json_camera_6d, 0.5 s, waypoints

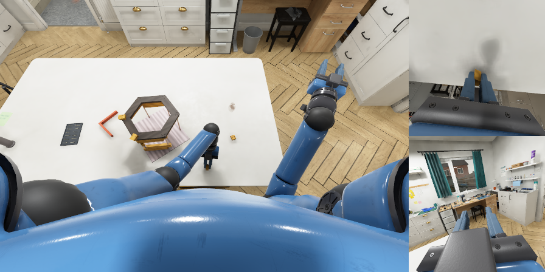R 439 -240 569, 42 -85 32, 91 38 -19, 40. L 18 160 895, -7 83 56, 99 12 -6, 15. Base. Head 0 64. Camera 901, 0 -44 -90
{"right": {"position": [0.439, -0.240, 0.569], "rotation": [-0.040, -0.367, -0.929, 0.906, 0.379, -0.189], "gripper": 0.040}, "left": {"position": [0.018, 0.160, 0.895], "rotation": [0.119, -0.548, 0.828, 0.990, 0.124, -0.061], "gripper": 0.015}, "base": [0.000, 0.000, 0.000], "head": [0.001, 1.119]}

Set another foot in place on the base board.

{"right": {"position": [0.439, -0.239, 0.569], "rotation": [-0.040, -0.367, -0.929, 0.906, 0.379, -0.189], "gripper": 0.041}, "left": {"position": [-0.057, 0.097, 0.810], "rotation": [-0.146, -0.866, 0.478, 0.987, -0.092, 0.135], "gripper": 0.000}, "base": [0.000, 0.000, 0.000], "head": [0.004, 1.119]}
